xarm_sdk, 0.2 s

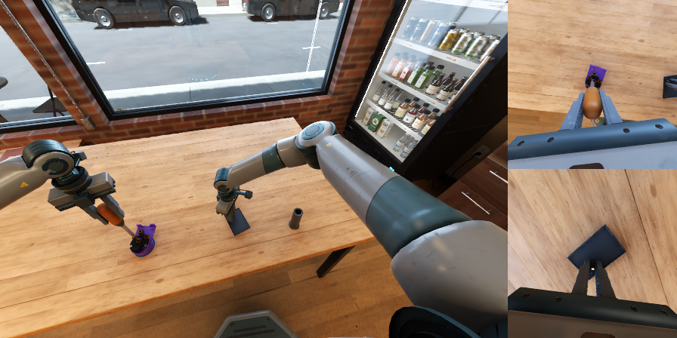R 571 37 15, 0 0 -100, -89 45 0, 14. L 497 405 232, 1 0 -100, 38 -93 0, 34. Base. Camera 136 -7 781, 68 -9 -73, -13 -99 0
right.set_servo_cartesian([571.4, 36.8, 15.0, -180.0, -0.2, -117.0])
right.set_gripper_position(94)
left.set_servo_cartesian([496.9, 405.0, 231.8, 179.9, -0.3, 22.3])
left.set_gripper_position(229)
base.move(0.0, 0.0, 0.0)

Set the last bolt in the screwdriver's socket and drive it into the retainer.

right.set_servo_cartesian([571.2, 36.8, 15.1, -180.0, -0.3, -117.0])
right.set_gripper_position(1)
left.set_servo_cartesian([496.9, 404.9, 232.9, 179.9, -0.3, 22.3])
left.set_gripper_position(162)
